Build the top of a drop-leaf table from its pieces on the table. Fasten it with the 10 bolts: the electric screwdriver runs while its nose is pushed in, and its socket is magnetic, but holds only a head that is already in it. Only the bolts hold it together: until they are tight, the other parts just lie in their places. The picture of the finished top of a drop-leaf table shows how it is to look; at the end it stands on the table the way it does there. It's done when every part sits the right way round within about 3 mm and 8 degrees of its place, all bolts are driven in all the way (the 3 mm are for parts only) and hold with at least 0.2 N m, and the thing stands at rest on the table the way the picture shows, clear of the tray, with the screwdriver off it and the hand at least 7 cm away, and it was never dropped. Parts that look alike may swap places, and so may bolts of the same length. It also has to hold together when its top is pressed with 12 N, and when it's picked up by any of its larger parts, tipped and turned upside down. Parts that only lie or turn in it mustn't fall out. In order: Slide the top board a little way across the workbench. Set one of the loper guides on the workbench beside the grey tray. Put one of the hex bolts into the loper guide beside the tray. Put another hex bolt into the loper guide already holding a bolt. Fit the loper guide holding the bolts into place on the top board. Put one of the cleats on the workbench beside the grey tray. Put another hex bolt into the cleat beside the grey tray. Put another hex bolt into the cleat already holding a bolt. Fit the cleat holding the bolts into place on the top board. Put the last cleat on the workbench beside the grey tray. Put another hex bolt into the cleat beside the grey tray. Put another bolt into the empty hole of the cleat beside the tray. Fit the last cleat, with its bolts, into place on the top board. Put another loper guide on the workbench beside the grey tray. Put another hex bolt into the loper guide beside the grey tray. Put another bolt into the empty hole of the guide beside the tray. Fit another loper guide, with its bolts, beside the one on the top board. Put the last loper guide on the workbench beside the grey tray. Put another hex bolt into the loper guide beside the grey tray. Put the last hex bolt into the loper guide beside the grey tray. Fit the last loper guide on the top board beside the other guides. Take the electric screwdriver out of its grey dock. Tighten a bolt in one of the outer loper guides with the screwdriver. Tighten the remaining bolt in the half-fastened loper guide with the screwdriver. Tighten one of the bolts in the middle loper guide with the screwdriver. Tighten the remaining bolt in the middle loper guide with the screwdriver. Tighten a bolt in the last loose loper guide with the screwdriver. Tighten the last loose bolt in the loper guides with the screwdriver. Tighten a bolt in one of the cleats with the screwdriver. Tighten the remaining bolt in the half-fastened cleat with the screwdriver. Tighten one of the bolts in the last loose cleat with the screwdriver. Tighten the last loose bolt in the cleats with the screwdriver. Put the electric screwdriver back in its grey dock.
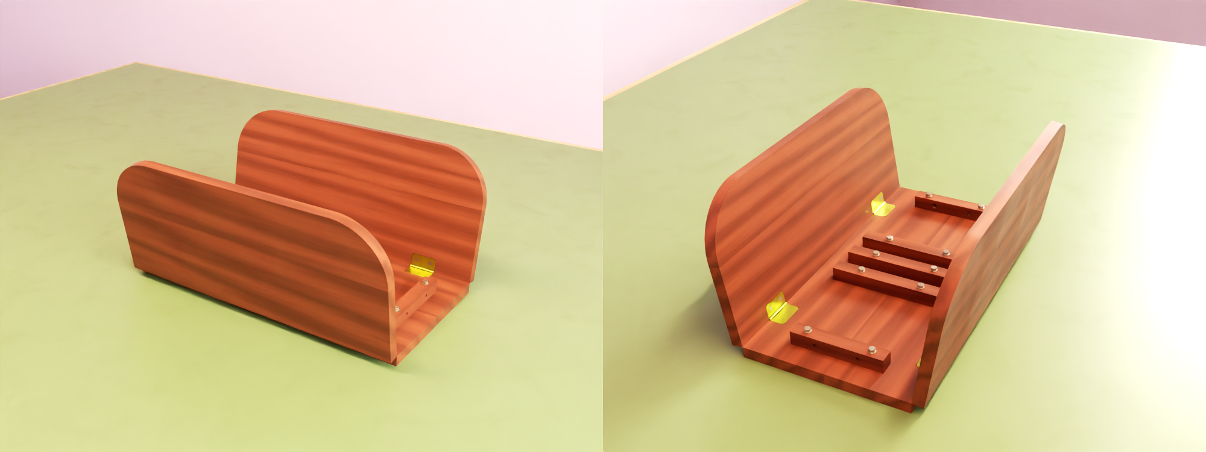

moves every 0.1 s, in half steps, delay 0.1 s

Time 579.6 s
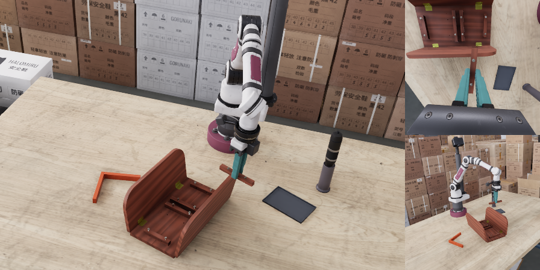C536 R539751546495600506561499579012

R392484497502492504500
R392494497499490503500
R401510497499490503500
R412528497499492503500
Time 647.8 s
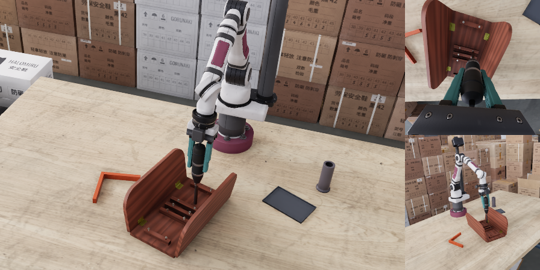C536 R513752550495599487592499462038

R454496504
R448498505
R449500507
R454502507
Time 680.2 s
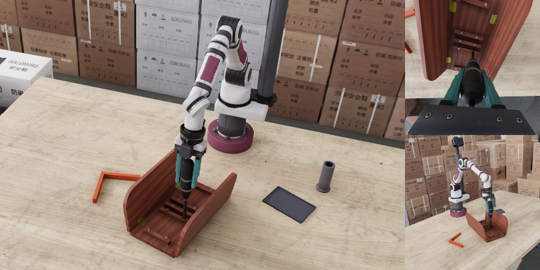C536 R505756537495599487592500462038

R500506500
hold
R500504500
hold
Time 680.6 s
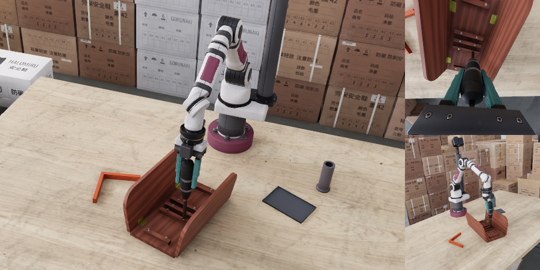C536 R505756537495599487592500462038

hold
hold
R500504500
R500506500
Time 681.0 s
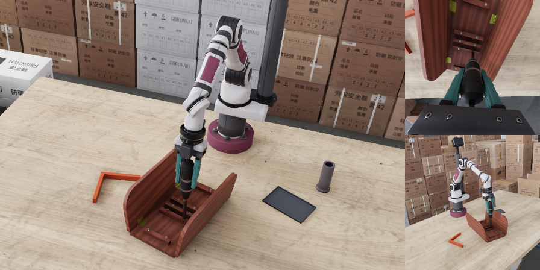C536 R505756537495599487592500462038

hold
hold
hold
hold
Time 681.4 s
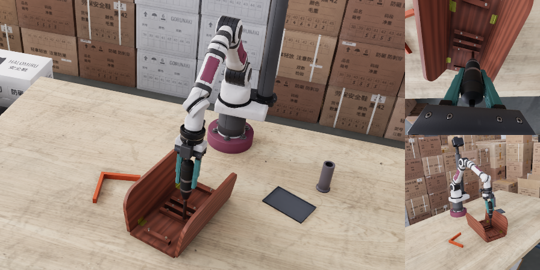C536 R505756537495599487592500462038

hold
hold
hold
R500504500
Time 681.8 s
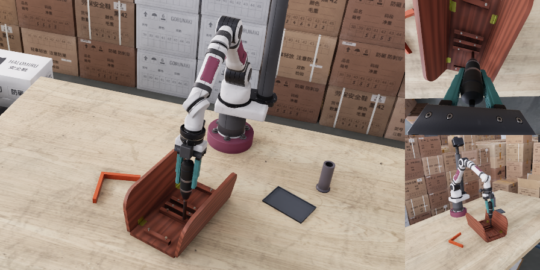C536 R505756537495599487592500462038

hold
hold
hold
hold
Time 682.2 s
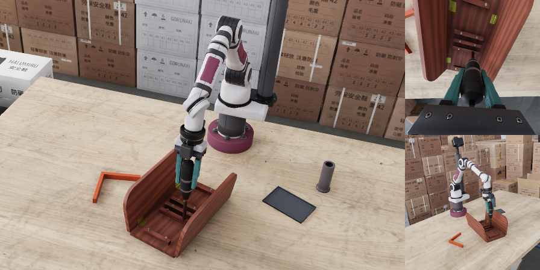C536 R505757537495599487592500462038

hold
R500504500
R500506500
hold
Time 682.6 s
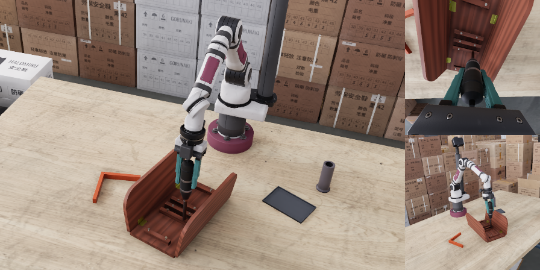C536 R505757537495599487592500462038

R500506500
R500506500
R500508500
hold
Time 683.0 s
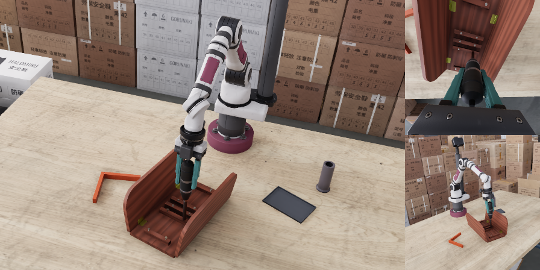C536 R505757537495599487592500462038

hold
R500506500
R500508500
hold
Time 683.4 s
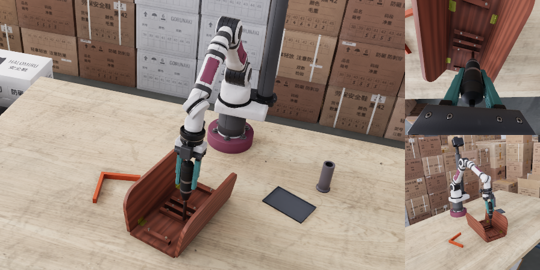C536 R505757537495599487592500462038

hold
hold
R500508500
hold
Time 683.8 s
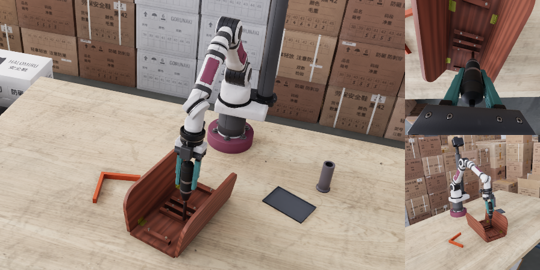C536 R505758537495599488593500462037

hold
hold
hold
hold
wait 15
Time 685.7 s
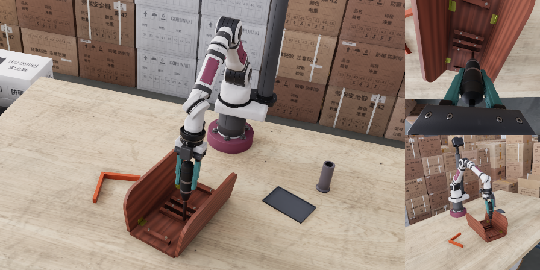C536 R505758537495599488592500462037

hold
hold
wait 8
R500498500
R500476500
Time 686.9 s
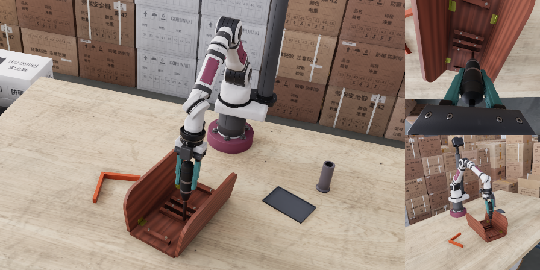C536 R505758537495599488592500462037

R500460500
R500466500
R495482503
R484492509
